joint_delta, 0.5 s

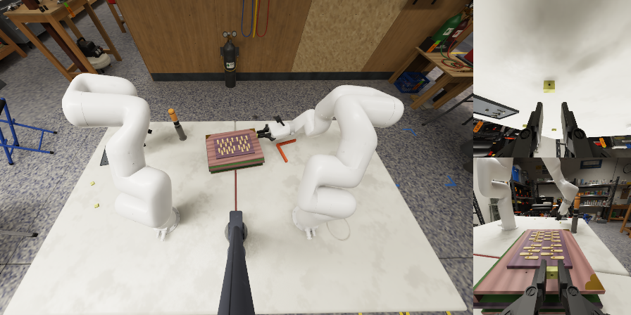R joints -10 37 3 116 71 93 -154, 490 -147 116, -17 98 -7, 98 18 0, 16. L joints 19 31 -45 118 1 58 -50, 434 561 56, -41 19 -89, -42 -91 0, 27. Camera -91 -1 794, 53 -1 -85, -1 -100 0

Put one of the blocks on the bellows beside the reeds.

R500521501488494498492484
